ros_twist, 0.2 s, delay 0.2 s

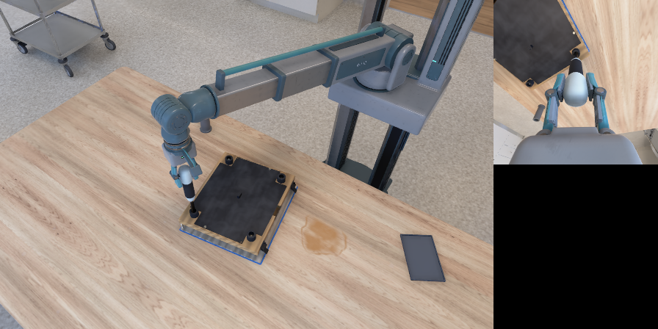R 810 -220 244, -1 1 -100, 94 -33 -1, 36. Base. Camera 1216 299 1032, -52 -40 -76, -59 80 -2

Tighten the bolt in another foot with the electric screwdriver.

twist: {linear: {x: 0.000, y: -0.003, z: -0.001}, angular: {x: 0.00, y: 0.00, z: 0.00}}
gripper: {position: 0.000}
cmd_vel: {linear: {x: 0.000, y: 0.000}, angular: {z: 0.00}}
